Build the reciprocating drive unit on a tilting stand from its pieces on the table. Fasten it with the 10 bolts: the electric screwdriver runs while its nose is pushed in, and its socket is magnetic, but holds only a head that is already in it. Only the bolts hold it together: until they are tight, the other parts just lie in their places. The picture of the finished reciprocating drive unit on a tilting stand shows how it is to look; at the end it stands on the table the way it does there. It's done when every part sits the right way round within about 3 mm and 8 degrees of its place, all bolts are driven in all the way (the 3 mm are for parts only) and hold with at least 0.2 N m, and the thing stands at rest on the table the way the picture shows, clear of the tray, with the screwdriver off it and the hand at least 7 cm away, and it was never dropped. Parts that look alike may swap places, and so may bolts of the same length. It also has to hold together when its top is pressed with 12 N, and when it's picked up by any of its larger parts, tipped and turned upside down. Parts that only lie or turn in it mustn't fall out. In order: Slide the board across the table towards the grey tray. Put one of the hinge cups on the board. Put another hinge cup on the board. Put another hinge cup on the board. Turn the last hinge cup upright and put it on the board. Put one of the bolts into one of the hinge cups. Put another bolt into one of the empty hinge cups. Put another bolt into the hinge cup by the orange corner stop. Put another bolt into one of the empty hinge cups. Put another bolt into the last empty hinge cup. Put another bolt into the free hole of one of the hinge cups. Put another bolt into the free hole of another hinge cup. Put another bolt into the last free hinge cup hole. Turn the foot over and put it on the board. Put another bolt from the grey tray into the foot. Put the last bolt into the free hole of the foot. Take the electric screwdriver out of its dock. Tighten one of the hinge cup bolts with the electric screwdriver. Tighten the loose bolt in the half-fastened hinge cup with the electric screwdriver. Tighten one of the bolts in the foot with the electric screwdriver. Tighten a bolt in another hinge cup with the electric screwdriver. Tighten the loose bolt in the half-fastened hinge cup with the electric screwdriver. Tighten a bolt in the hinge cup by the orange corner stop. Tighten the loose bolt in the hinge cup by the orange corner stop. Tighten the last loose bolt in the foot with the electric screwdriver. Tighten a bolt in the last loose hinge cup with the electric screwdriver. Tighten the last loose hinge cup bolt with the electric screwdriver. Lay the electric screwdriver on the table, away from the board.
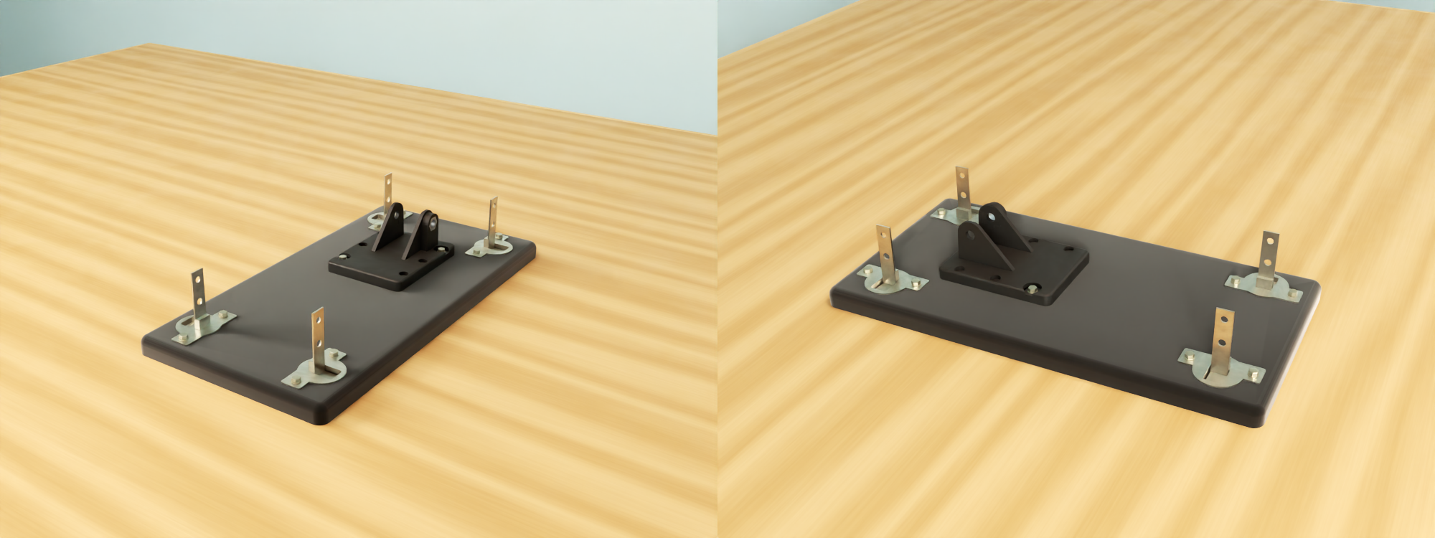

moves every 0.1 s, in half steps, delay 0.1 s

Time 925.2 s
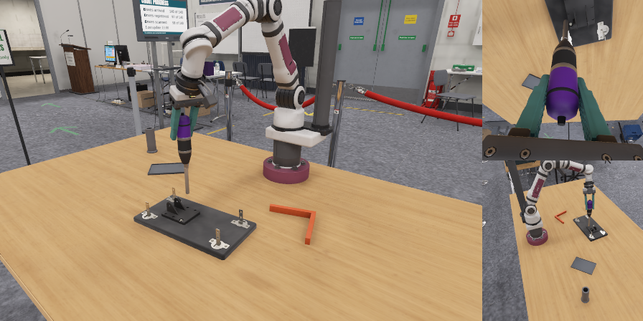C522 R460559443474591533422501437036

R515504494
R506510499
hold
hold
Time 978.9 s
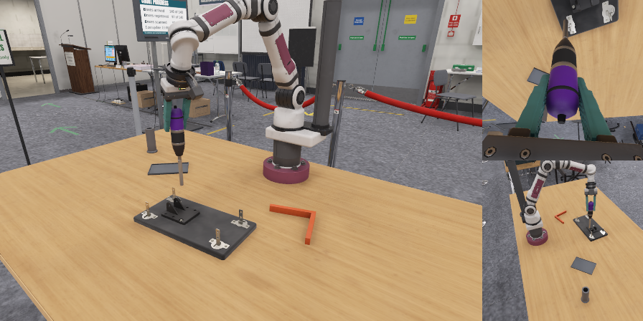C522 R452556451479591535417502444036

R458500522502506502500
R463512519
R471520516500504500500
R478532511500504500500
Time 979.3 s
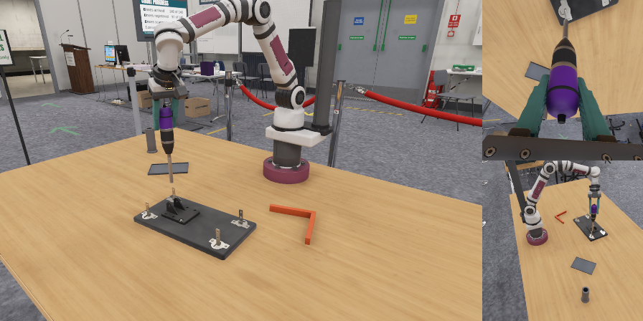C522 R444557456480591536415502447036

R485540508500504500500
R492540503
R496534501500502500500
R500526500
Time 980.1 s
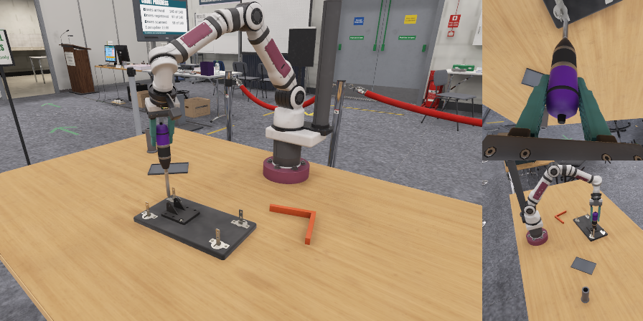C522 R441569458481591537413502450036

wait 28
R502500502498500500500
R502502502
R500504500
R500504500
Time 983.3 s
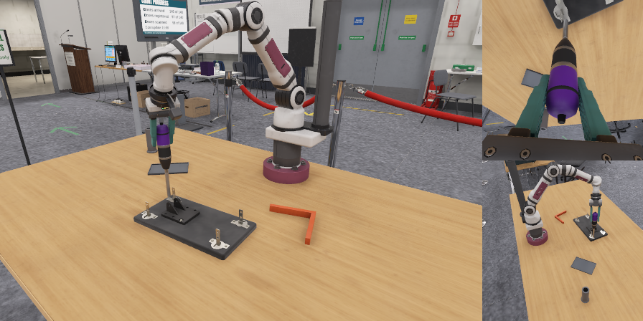C522 R441570458481591536413502450036

R500506500
R500510500
R500512500
hold
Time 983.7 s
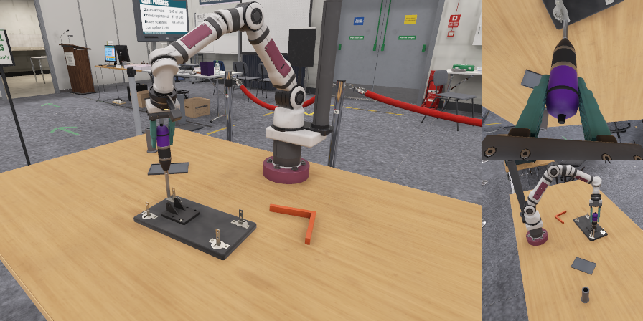C522 R441571458481591536413502450035

hold
hold
hold
R500506500
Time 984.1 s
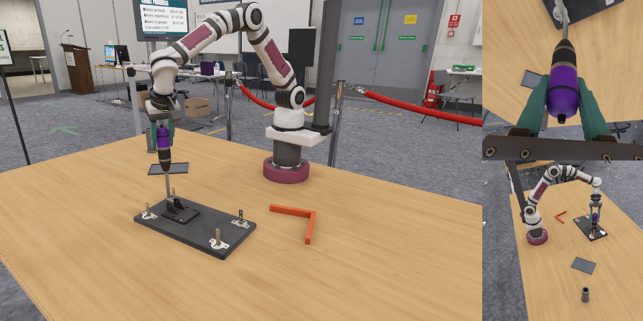C522 R441571458481591536413502450036

hold
hold
hold
hold
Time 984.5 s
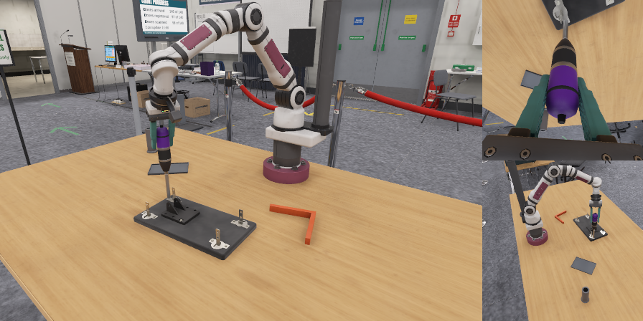C522 R441571458481591536413502450036

hold
hold
hold
hold
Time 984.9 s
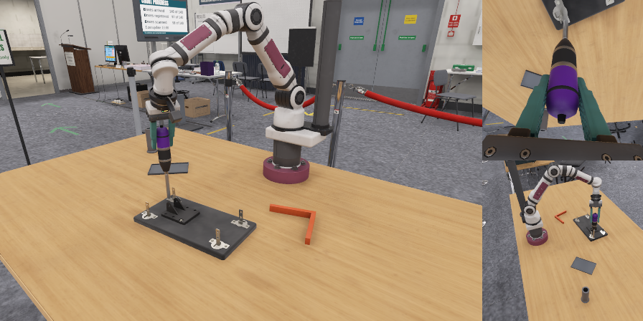C522 R441572458481591536413502450036

hold
hold
hold
hold
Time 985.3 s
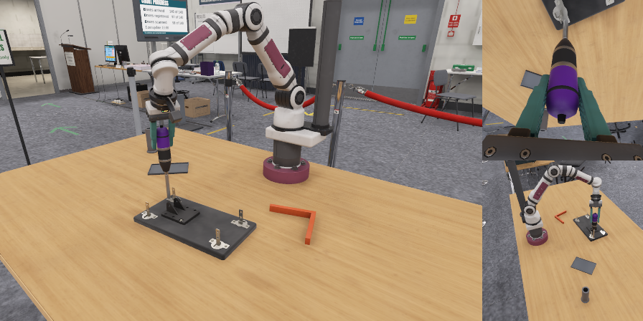C522 R441572458481591536413502450036

hold
hold
hold
hold
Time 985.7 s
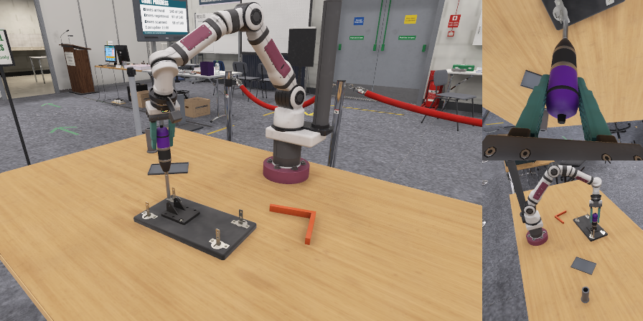C522 R441572458481591536413502450036

hold
hold
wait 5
R500506500
hold
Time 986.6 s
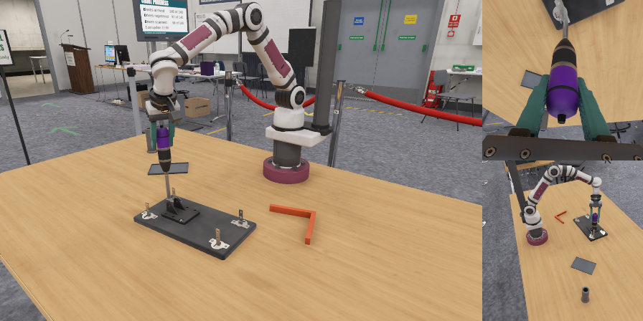C522 R441572458481591536413502450036

hold
hold
hold
hold
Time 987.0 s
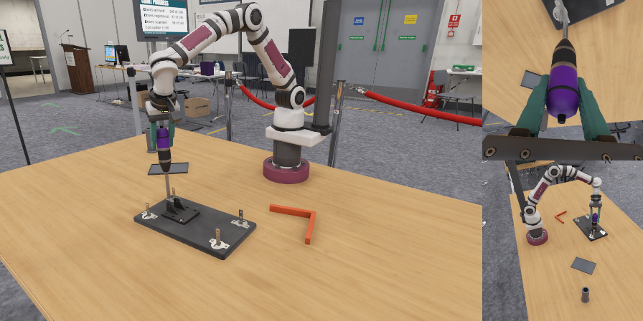C522 R441572458481591536413502450036

hold
hold
hold
hold
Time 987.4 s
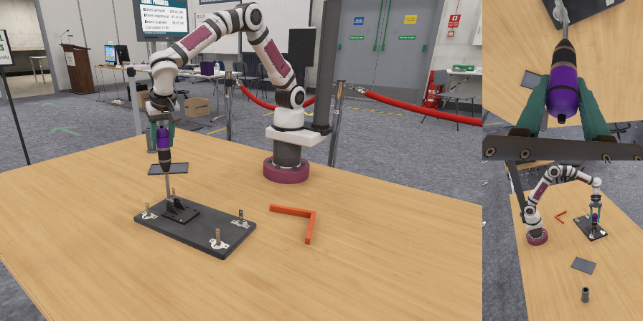C522 R441572458481591536413502450036

hold
hold
R502506500
hold
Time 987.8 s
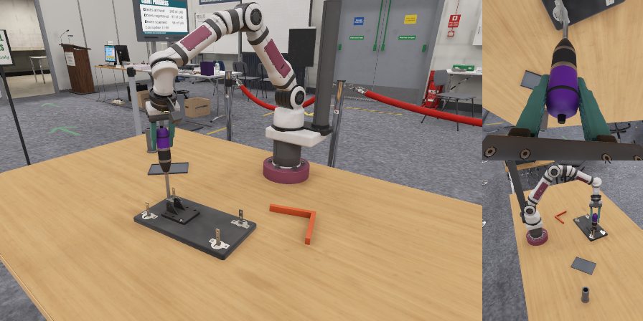C522 R441572458481591536413502450036

hold
hold
hold
R500506500
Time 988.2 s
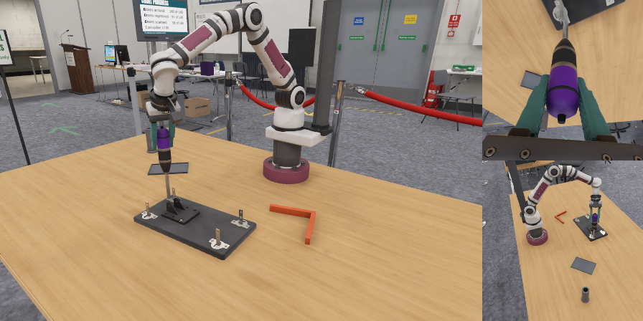C522 R441572458481591536413502450036

hold
hold
hold
hold
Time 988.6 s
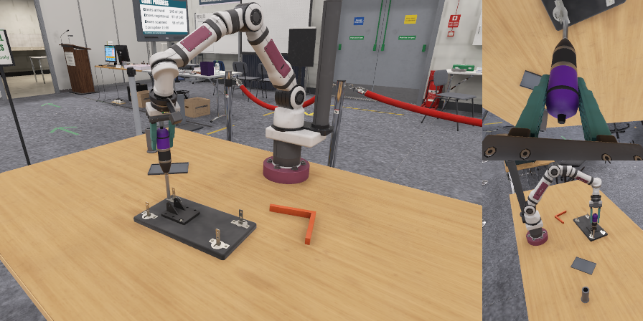C522 R441572458481591536414502449036

hold
hold
R500506500
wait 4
R502506500
hold
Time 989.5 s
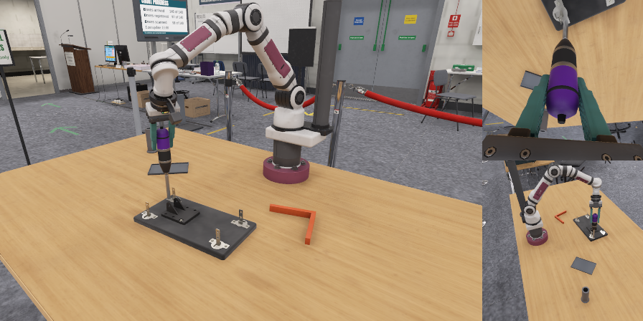C522 R441572458481591536413502450036

hold
hold
hold
hold
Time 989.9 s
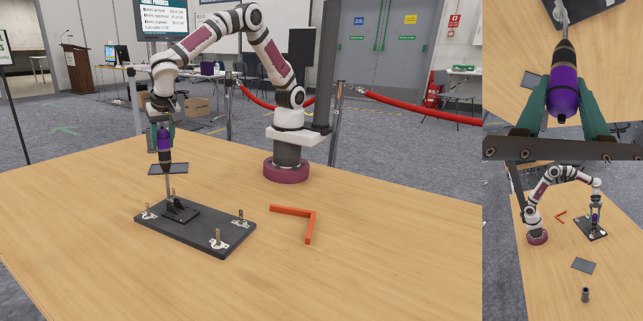C522 R441572458481591537413502450036

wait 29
R500504500
R502500500500500500500
R504496503
R507498505500500502500
R511502508497500504500
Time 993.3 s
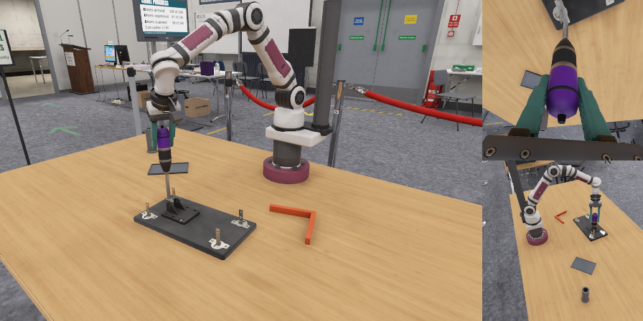C522 R442572458480591536413501450036

R517502509497500506500
R523502511497502508500
R526504514495502509500
R528506516495500509500
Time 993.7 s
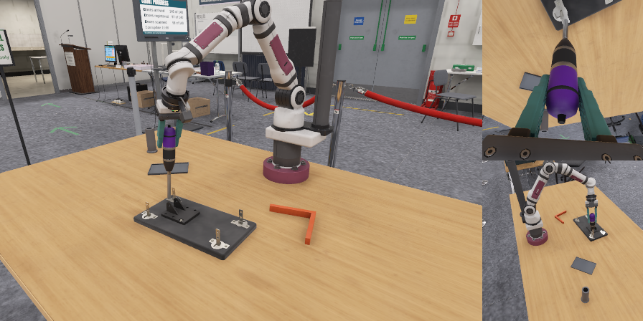C522 R445572460472591532414491450036

R528506516495500509500
R528508516495502509500
R526510514495502509500
R526510514495502509500
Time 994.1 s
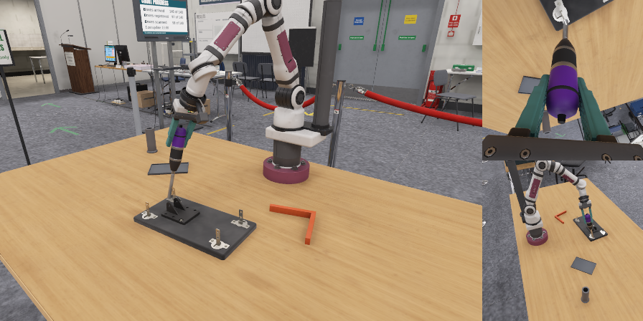C522 R451573463460588525416476451036

R522510513495502509500
R521510511495500507500
R517510509495500505500
R513506508495502503500
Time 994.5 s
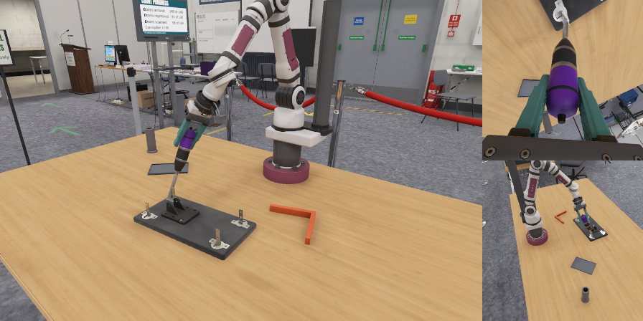C522 R455575465450584520420464453036

R507498505498500502500
R504488503498500500500
R500474498498500502500
R497462495499500504500
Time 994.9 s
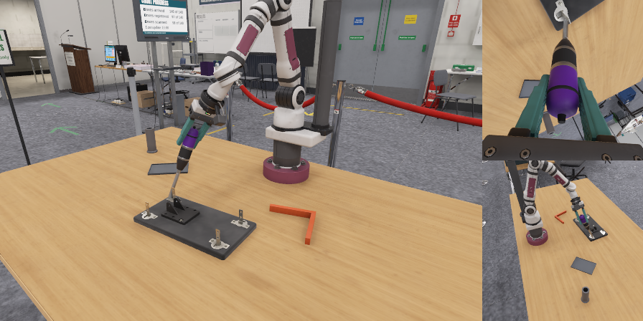C522 R457574466449584518420461454036

R496452489508498501500
R495444481517496496500
R496442469520494489500
R498446457519494481500
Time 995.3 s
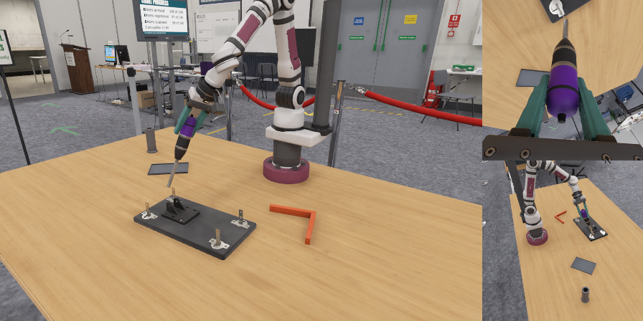C522 R456563463450583524420467449035

R499454451514496476500
R501466454510496473500
R500484458506496475500
R501500466503498478500
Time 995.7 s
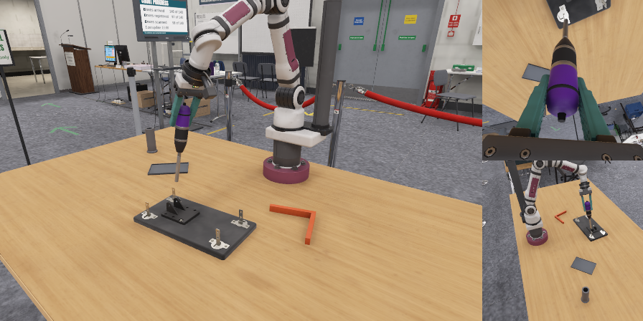C522 R456554453466589531418488444035

R501520480505498482500
R502526488506498485500
R501522494
R500514498
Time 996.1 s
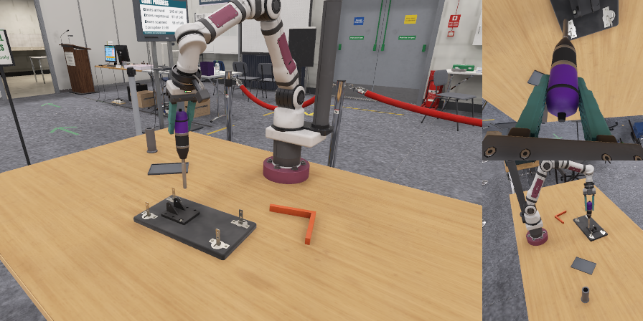C522 R457558449478591535418501443036

R500506500500500500500
hold
hold
hold
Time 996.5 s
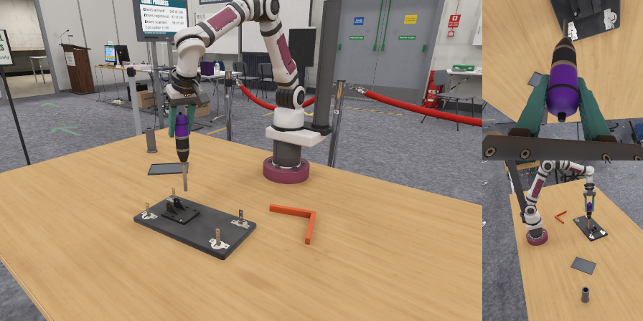C522 R456560449478591535418501443036

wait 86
R494498499502500498500
R486498500
R477510503504500499500
R469524504506500499500
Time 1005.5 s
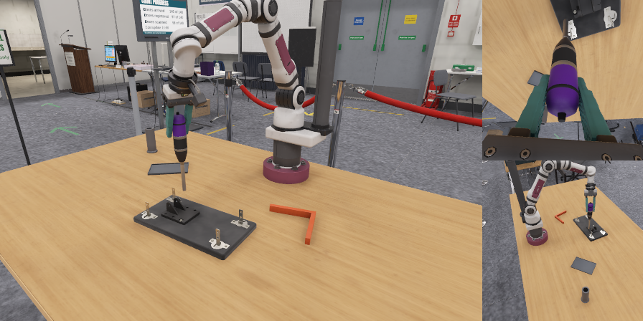C522 R454560449478591536418503443036

R473530504506500499500
R481528503504500501500
R490522501
R498516500
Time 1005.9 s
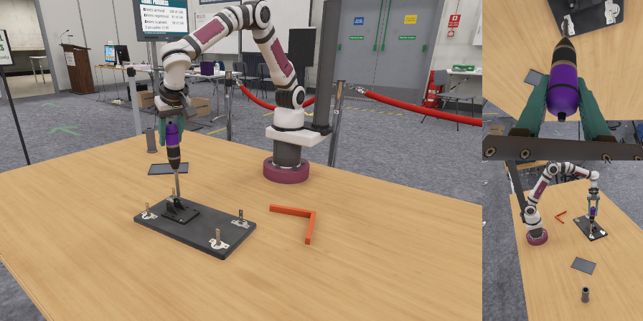C522 R449567450479589540417506444036

R500508500
hold
hold
hold
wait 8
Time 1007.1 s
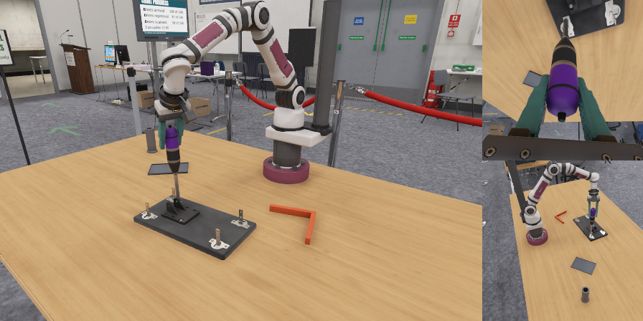C522 R449568450479589540418506444036

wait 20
R500500500
R500504500
R500506500
R500504500
R500504500
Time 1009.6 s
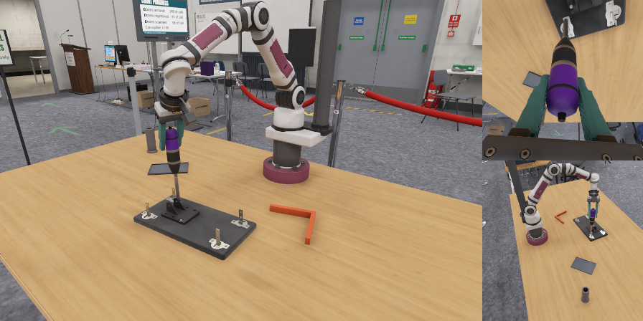C522 R449569450479589540417506444036

R500508500
R500510500
R502512500
hold
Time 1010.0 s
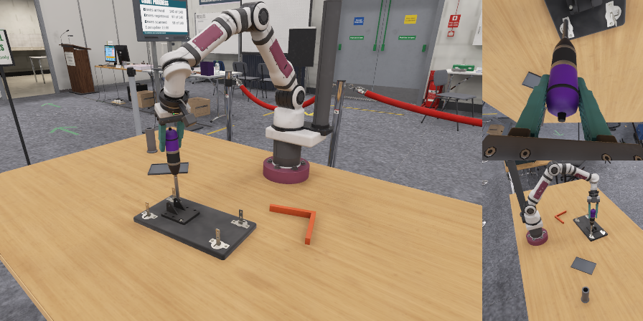C522 R449570450479589540418505444036

R500506502
hold
hold
hold
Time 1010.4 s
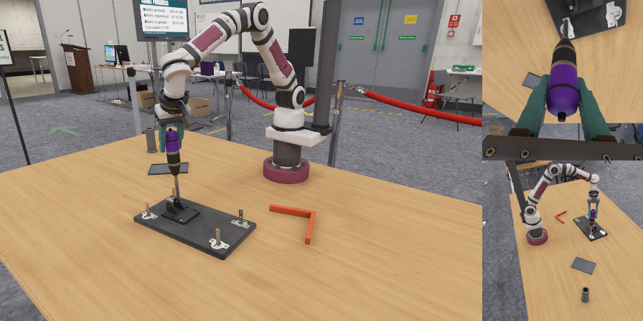C522 R449571450479589540418506444036

hold
hold
hold
hold
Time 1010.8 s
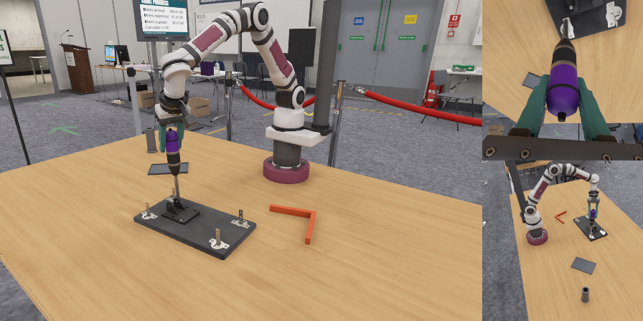C522 R449571450479589540418506444036

hold
hold
hold
hold
